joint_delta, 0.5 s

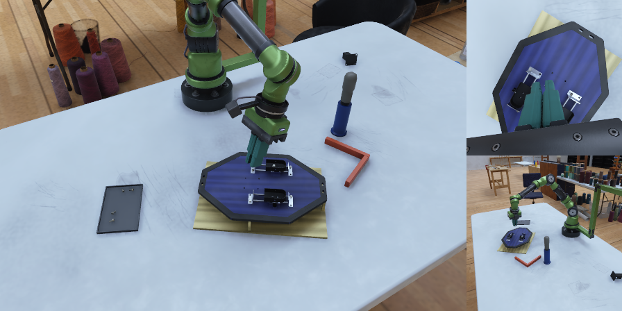R joints 34 34 40 88 -64 81 -102, 468 -110 148, 3 -28 -96, -99 -10 0, 6. Camera 1015 -469 768, -64 36 -68, 49 87 -1

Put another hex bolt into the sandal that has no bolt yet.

R505513520573426310375494
